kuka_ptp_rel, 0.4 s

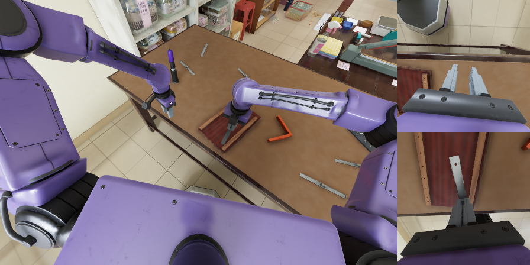R joints 103 32 71 107 -56 -90 -61, 452 -75 119, 0 0 -100, -34 -94 0, 7. L joints 141 18 14 109 -23 -48 5, 480 231 112, 0 0 -100, 59 81 0, 30. Torso joints 703. Base. Camera 114 12 641, 47 9 -88, 19 -98 0

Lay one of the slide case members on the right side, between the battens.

R: PTP_REL {A1 -5.50, A2 -2.89, A3 3.68, A4 -1.79, A5 -2.77, A6 -2.40, A7 -25.68}
R: GRIP(0.0)
L: PTP_REL {A1 0.70, A2 0.17, A3 0.11, A4 0.09, A5 0.43, A6 -0.79, A7 0.08}
SET_torso({t1 -5.0})
